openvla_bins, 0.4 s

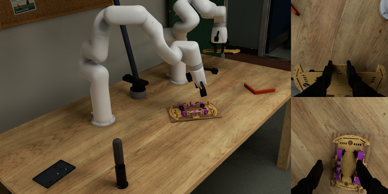R 293 -41 1630, 29 75 59, 18 56 -81, 78. L 496 -319 2068, 5 95 30, -91 -8 40, 34. Camera 815, -6 -90 -44

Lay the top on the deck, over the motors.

123 119 110 159 138 95 223 133 132 55 93 108 161 0
